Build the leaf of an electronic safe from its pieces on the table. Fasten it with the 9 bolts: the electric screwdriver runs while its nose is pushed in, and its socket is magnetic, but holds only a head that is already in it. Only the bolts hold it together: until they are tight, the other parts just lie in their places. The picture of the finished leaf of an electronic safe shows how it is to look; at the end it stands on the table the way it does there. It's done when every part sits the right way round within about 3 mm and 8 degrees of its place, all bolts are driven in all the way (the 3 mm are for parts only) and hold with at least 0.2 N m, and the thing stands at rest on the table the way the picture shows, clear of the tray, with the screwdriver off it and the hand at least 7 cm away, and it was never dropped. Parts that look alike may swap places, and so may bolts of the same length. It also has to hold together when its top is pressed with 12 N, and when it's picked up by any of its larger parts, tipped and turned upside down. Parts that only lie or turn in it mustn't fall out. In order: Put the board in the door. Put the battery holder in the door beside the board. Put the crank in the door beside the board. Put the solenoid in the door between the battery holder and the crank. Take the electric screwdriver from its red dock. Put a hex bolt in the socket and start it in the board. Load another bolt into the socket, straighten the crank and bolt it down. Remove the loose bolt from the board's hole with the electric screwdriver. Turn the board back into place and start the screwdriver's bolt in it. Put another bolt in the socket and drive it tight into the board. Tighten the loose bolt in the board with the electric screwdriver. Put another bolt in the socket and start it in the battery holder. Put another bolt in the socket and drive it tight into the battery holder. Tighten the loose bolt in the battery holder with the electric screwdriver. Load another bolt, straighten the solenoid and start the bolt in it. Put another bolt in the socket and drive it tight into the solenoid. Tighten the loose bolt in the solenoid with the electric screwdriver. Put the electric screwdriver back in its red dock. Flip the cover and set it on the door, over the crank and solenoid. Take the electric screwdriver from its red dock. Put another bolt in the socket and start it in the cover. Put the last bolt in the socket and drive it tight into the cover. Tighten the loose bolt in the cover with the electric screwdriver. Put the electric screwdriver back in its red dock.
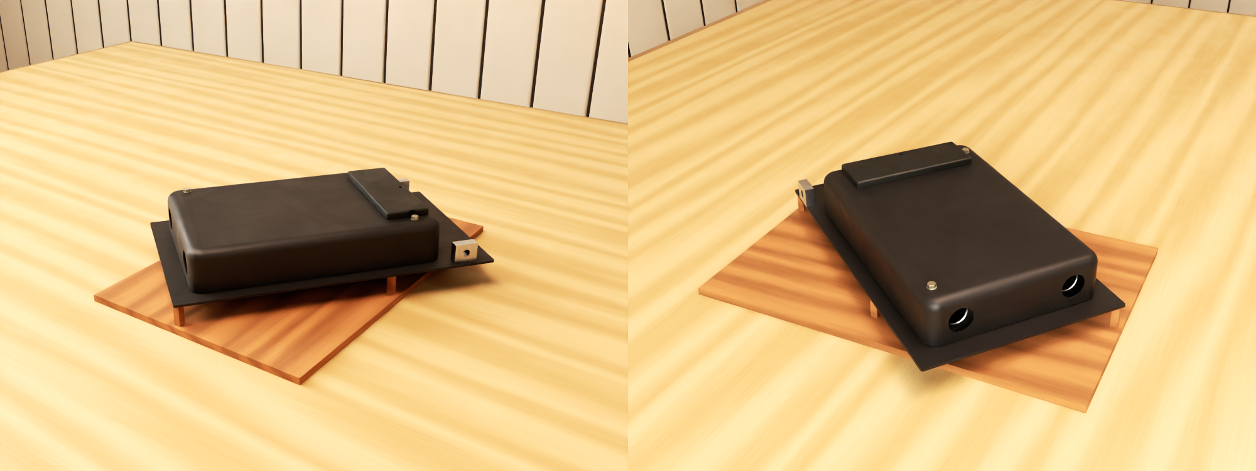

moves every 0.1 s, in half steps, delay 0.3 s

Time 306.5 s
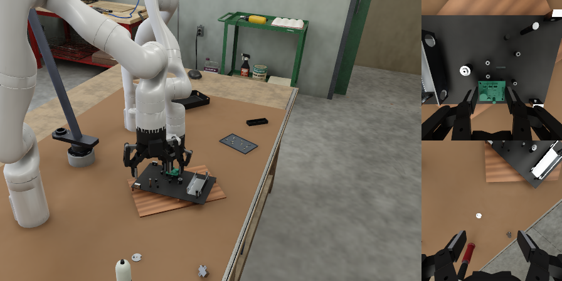C531 R470651448500600500593501537085e400538460 L477698521499600499404499527052e462556567

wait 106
L500496500
L500490500
L500476498
L502464500
L503452504500498500500
L508444513500494500500
L521448527500486500500
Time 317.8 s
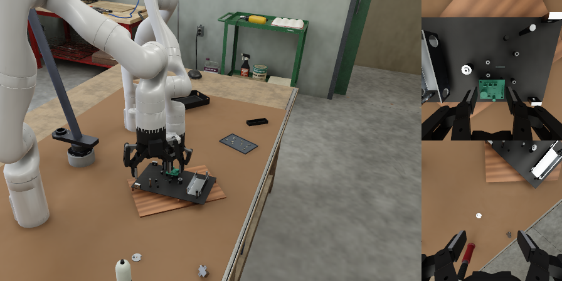C531 R470651448500600500593501537085e400538460 L477696520499600499404499527051e462554568

L534460545500476500500
L548480565502466502500
L555494574500462502500
L562504583500458500500
L561506585500456500500
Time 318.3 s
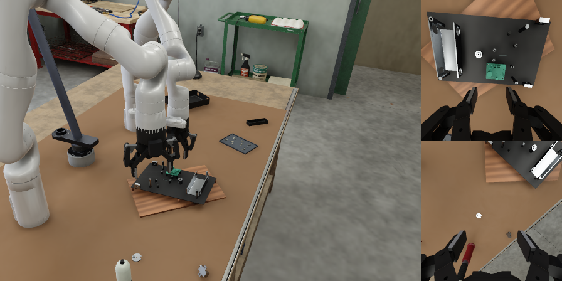C531 R470651448500600500593501537085e400538460 L482683526500600498402500518051e458548578

L563506585502456500500
L563504585502456500500
L561504585500458500500
L563506587500456498500
L563504585500456498500
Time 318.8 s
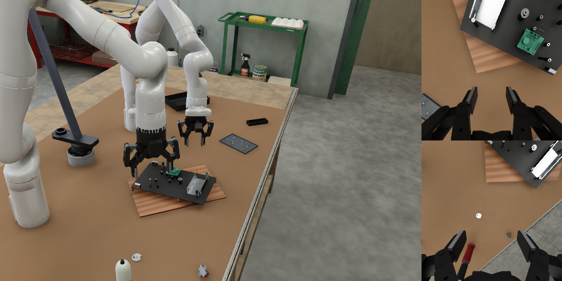C531 R470651448500600500593501537085e400538460 L497683547499600498402499480051e461545588

L564504583502456500500
L564506583502456500500
L562506583502458500500
L563506585500458500500
L561506585500456500500e532514514
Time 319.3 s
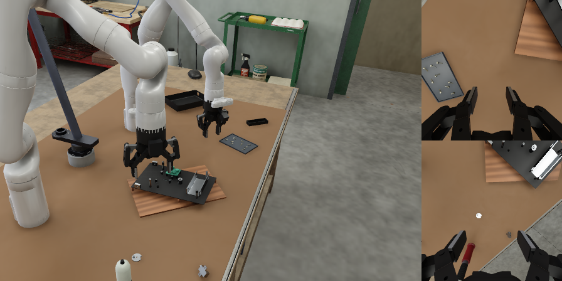C531 R470651448500600500593501537085e400538460 L513684570500600499418499443051e467545595

L563506585500456500500
L564506583500458500500
L563508585502456500500
L562506583502456498500
L560504583500458500500
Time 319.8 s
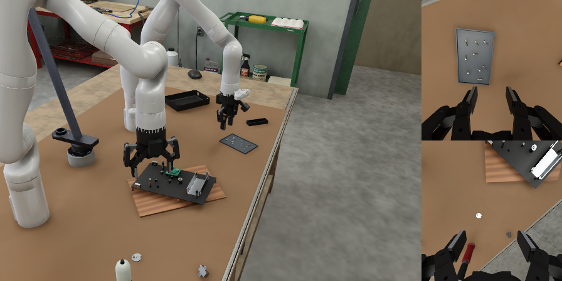C531 R470651448500600500593501537085e400538460 L529686592500600499446499416051e475549600

L563504585500458500500
L564504583500456500500
L562506583500456500500
L561506585502456500500
L562508583502458500500
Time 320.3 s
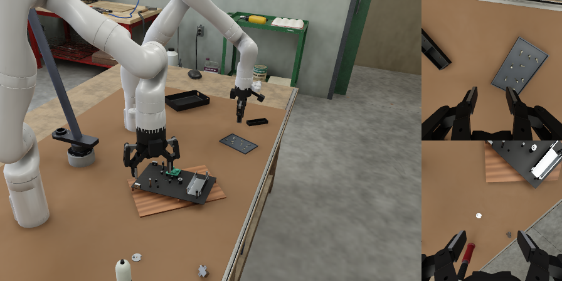C531 R470651448500600499593501537085e400538460 L545687614500600500482500402051e487555606

L560510579500460500500
L554510576500462498500
L542520560500468500500
L533528543500478500500
L519536525500488500500
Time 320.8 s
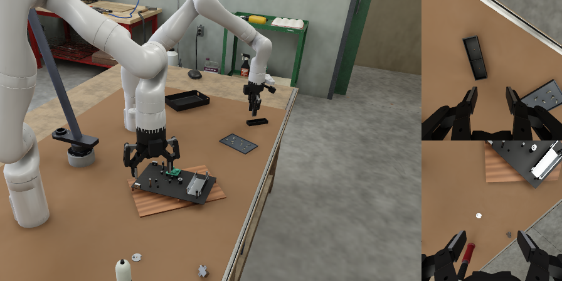C531 R470651448500600499593501537085e400538460 L561689636500600500522500402051e500565613

L509536511
L504528503
L498520500
L500508500500500498500
hold
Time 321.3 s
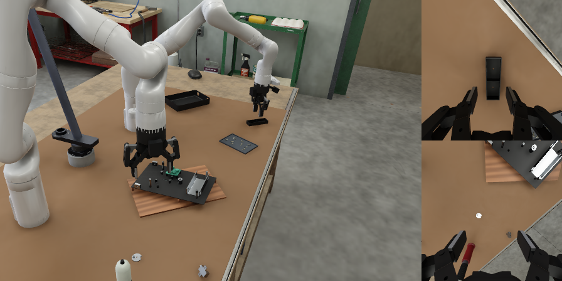C531 R470651448500600499593501537085e400538460 L568696646500600500539500408051e508575618

hold
hold
hold
hold
hold
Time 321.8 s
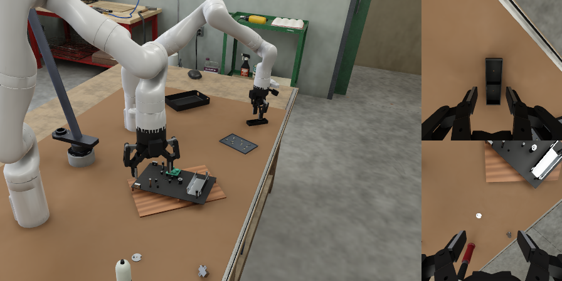C531 R470651448500600500593501537085e400538460 L568699646500600500539500408051e508576619

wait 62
L500500500500500500492
L502504500
L502510498
L502518498
L503524496
L502526498
L500524498
L500516500
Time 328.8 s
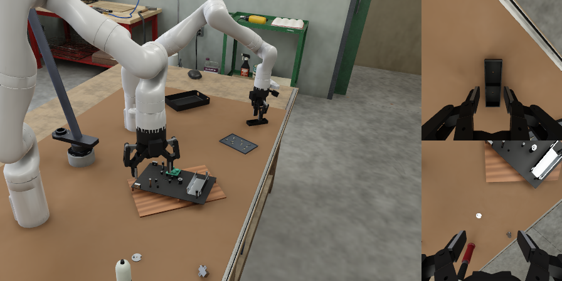C531 R470651448500600500593501537085e400538460 L569700646500600500539500408043e509577619

L500512500
L502508500
hold
hold
hold
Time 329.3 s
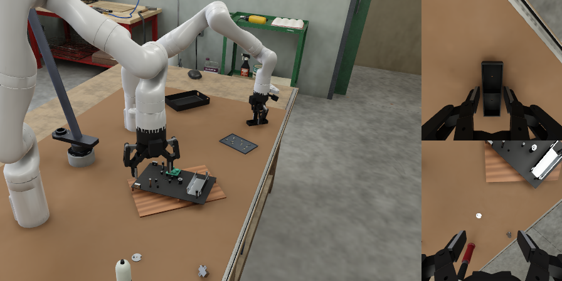C531 R470651448500600500593501537085e400538460 L569706646500600500539500408043e511579619

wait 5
L500500500500500500460
L500500500500500500460
L500500500500500500460
L500502500500500500467
hold
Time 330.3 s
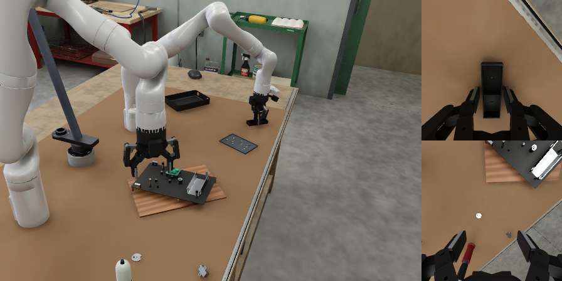C531 R470651448500600500593501537085e400538460 L569706646500600500539500408040e511580619

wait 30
L500498500
L500492500
L500480500
L500462502
L500446500500502500500e481476489
L497432496500504500500
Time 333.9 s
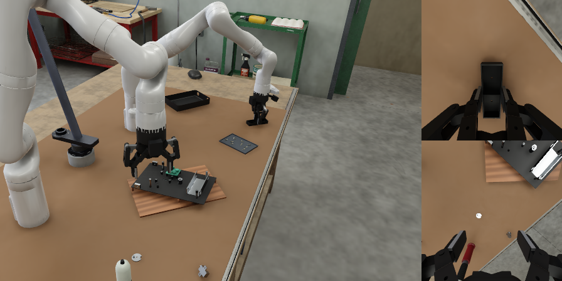C531 R470651448500600500593501537085e400538460 L569706645500600500539500408032e511579619

L486430482500508502500
L474440466500516502500
L459460446500526502500
L446478432500534500500
L438490423500538500500
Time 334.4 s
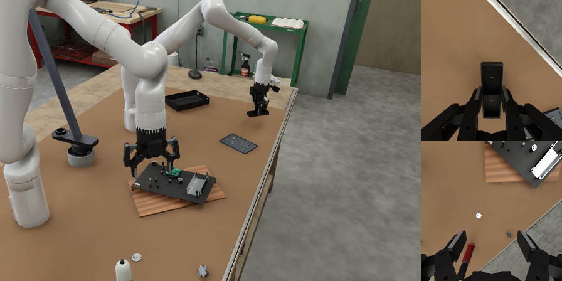C531 R470651448500600500593501537085e400538460 L568691644500600500536500407032e505572617

L432494418502540500500
L432494418502540500500
L434494417500540500500
L434496419500540502500
L432496416500540500500
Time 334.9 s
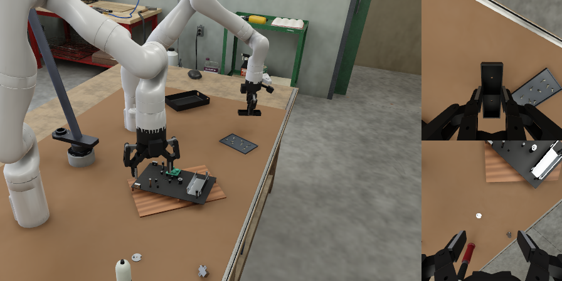C531 R470651448499600500593501537085e400538460 L554686627500600500506500400032e493559609

L432494416500540500500
L432492418500540500500
L432492418500540502500
L432494416500540502500
L434494417500540500500
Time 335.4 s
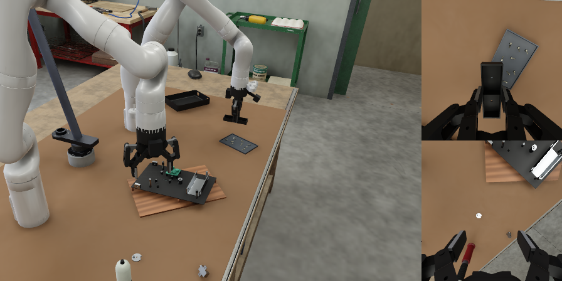C531 R470651448499600500593501537085e400538460 L537684605500600500470500405032e479551603

L434494417500540500500
L434494419500540500500
L432496418500540502500
L434496417500540502500
L434496417498540500500
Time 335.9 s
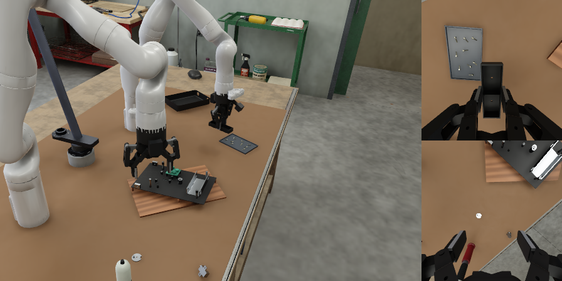C531 R470651448499600500593501537085e400538460 L520683583500600500438501422032e468545598

L432494418498540500500
L432494418500540500500e469496472
L434494419500540500500
L434496419500540500500
L434496421500540502500
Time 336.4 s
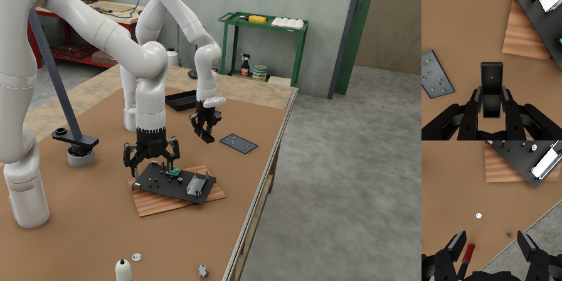C531 R470651448499600499593501537085e400538460 L502682561500600500414500449032e460543593

L432496418500540502500
L432496418500540500500
L432496416498540500500
L434498419500540500500
L436500423500538500500
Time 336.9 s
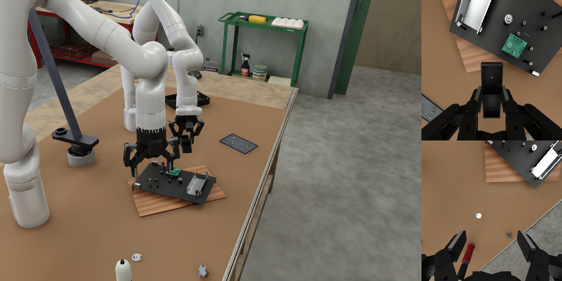C531 R470651448499600499593501537085e400538460 L485680540500600500401500484032e454544585

L444506432500532500500
L456518448498526500500
L472530464498518500500
L484538482
L495534493500502502500
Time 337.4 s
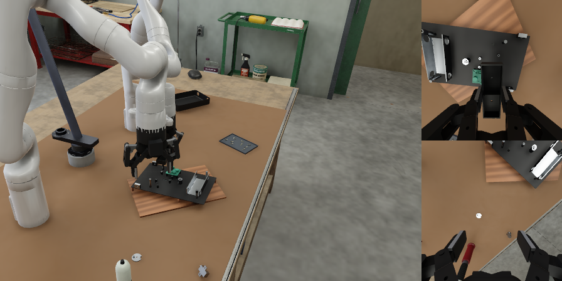C531 R470651448499600499593501537085e400538460 L468680519500600501402500518032e451547574

L500526498
L500516500
L500510500
hold
hold
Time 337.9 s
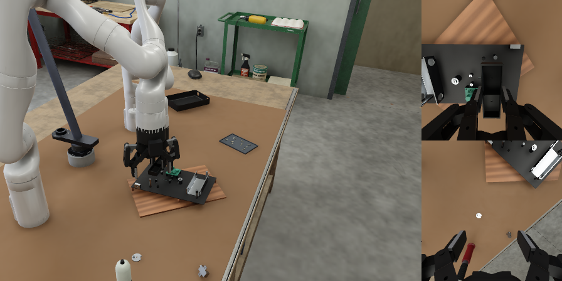C531 R470651448500600499593501537085e400538460 L465688514500600500404500526032e453552567

hold
L500500500500502498500
hold
L500500500500500500500
hold
hold
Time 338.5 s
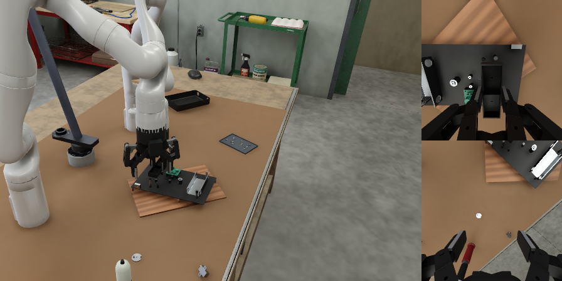C531 R470651448500600500593501537085e400538460 L465689514500600500404500527032e453552567

hold
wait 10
L500500498502500500500
L502502498
L502506498502500498500
hold
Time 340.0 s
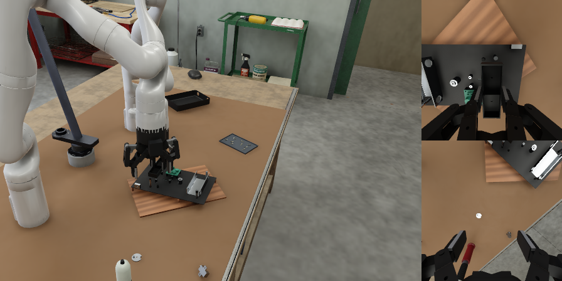C531 R470651448500600500593501537085e400538460 L465689514500600500404500527032e453552567

L498504498
L500504500
L500506500
L500504500
L500502500
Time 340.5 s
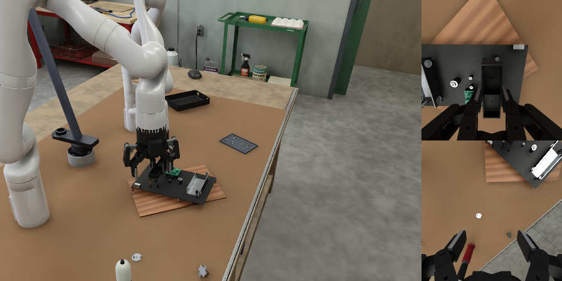C531 R470651448500600500593501537085e400538460 L465690513501600501404500526032e453553565

L498504500
L498508500
L500500500
hold
hold
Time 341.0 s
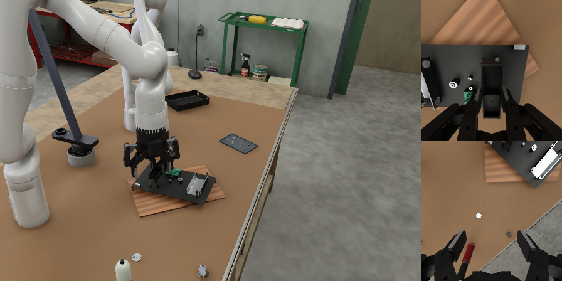C531 R470651448500600500593501537085e400538460 L465691513501600502404500527032e453553564

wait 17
L498498500
hold
L498502500
L500506500
L500510502
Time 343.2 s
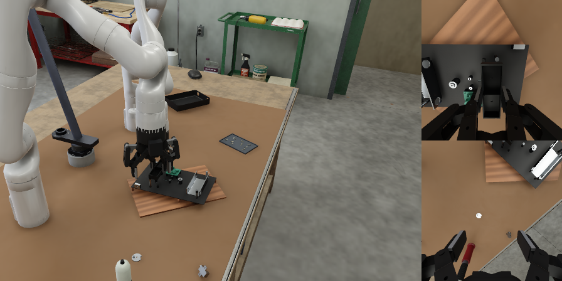C531 R470651448500600500593501537085e400538460 L465691513501600501404500527032e453553565

L500510500
L500512500
L500510500
L500510500
L500510500
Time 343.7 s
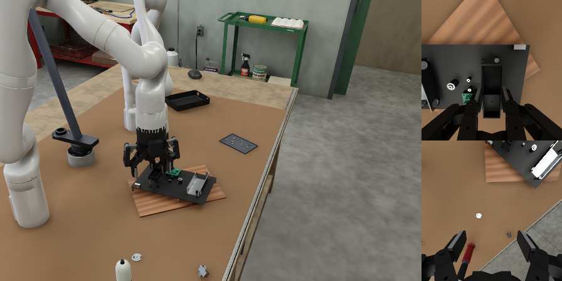C531 R470651448500600500593501537085e400538460 L465693513501600501404500527032e454554564

L500508502
L500504500
L500504500
L500504500
L500504500
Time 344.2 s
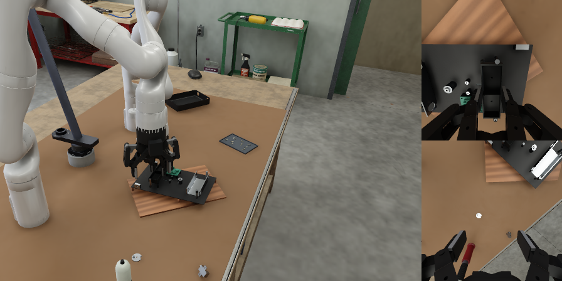C531 R470651448500600500593501537085e400538460 L465695513501600501404500527032e454555562

hold
L500504500
hold
L500500500
hold
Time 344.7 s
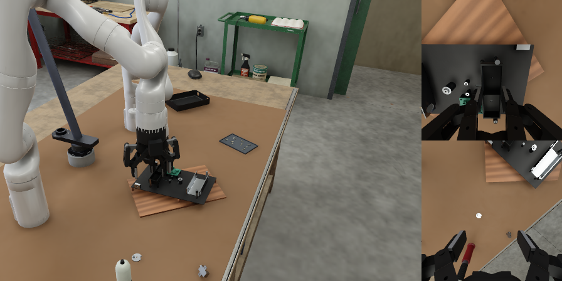C531 R470651448500600500593501537085e400538460 L465696513501600501404500527032e454556562

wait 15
L500500500500500500514
L500500500500500500506
hold
hold
hold
hold
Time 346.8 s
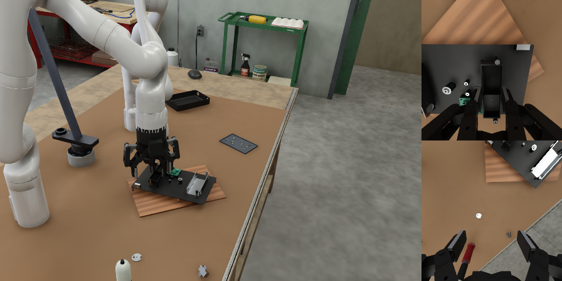C531 R470651448500600500593501537085e400538460 L465696513501600501404500527040e454556562

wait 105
R498504498500502500460 L500498500
R497512494500504500460 L500494500
R494526487500508500460 L500486500
R489546476500516500461 L500474498
R482564467500522500500 L502462500
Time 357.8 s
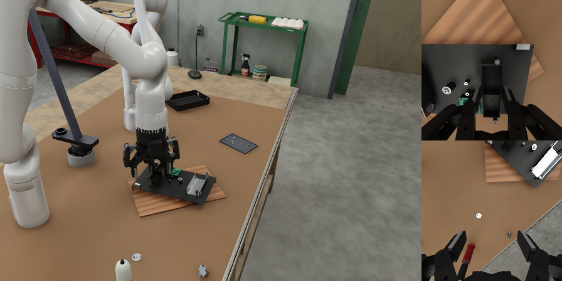C531 R470651447500600499593501536085e400538460 L465696514501600501404500527038e454556562

R479578459500528500500 L501446504
R476586454500530500500 L509436511500504500500
R476590454500530498500 L519434523500510500500
R476590456500530498500 L535442541500514500500
R478588457500530498500 L545452556500520502500
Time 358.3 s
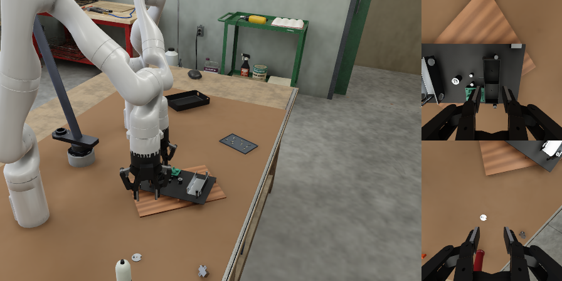C531 R466667440499600500598501519044e405539459 L465686514501600501404501527038e453552567

R481582461498526500500 L556460566500524502500
R486574472498520500500e553530479 L557464570502526502500
R490566483500512498500 L557464570502526500500
R496552487500506498500 L557466570500526500500
R497538496 L557468570500526500500
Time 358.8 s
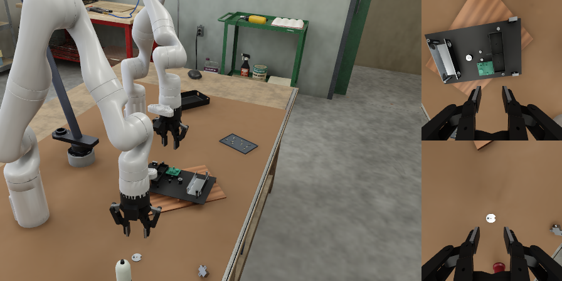C531 R461689429499600500600501494044e419545452 L476672527501600500410501543038e454544583

R500524500 L558468566500526502500
R500514500 L558466564500526502500
R502506500 L560466566502524500500
R500502500 L556466566502524500500e508496547
L554468566500524500500
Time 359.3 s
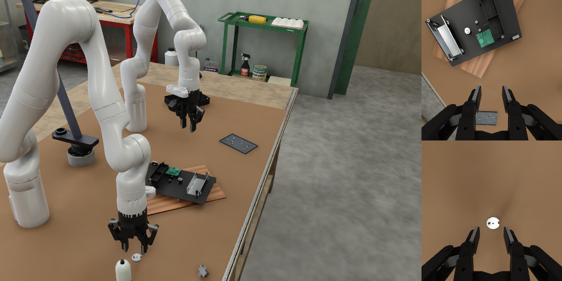C531 R460701427499600500599501490044e428551447 L490663545501600500423501563038e454540599

L556468568500524500500
L552468563502522500500
L547472557502520500500
L537478541500516500500
L523486527500510500500
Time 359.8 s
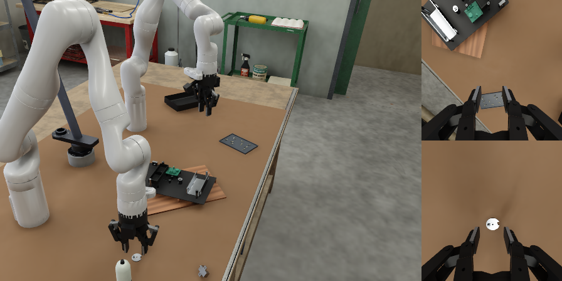C531 R460701427499600500599501490044e429552447 L505655563501600500439501579038e454538610

L512492514502506500500
hold
hold
hold
hold
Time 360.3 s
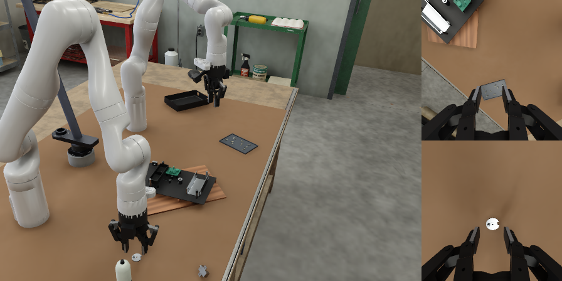C531 R460701427499600500599501490044e428552447 L512650571501600500448500585038e454538614

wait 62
R500502500500500500492
R500504500500496500500
R500510500500490500500
R502516500500486500500
R502520502500486500500
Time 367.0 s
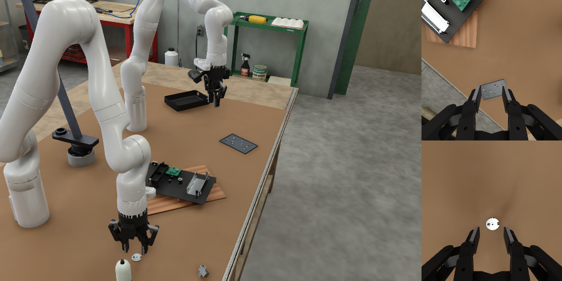C531 R460701427499600500599501490044e429552447 L512650571501600500448500585038e454538614

R502518502500490498500
R498514500
R500508500498498500500
R502504500
R500502500500500500500
